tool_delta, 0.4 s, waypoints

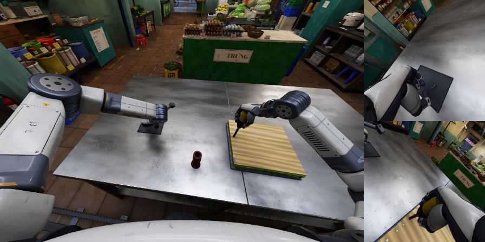R 283 438 385, -7 100 0, -27 -1 96, 27, tips 11 23 124, 24 63 125, 6 67 125, -10 44 56, -22 42 51. L -171 573 465, -1 100 0, 78 1 -63, 3, tips 17 -34 106, 18 -60 108, 6 -44 74, -10 -40 66, -22 -39 60. Base. Head 0 48. Camera 600, 0 74 67, 100 0 0

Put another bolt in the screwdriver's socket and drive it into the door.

R498500506500500501485t507530490i498491497m499486494r500500500l501499501 L501500501500500500501t500500500i500500500m500500499r500500500l500500499 B500500500
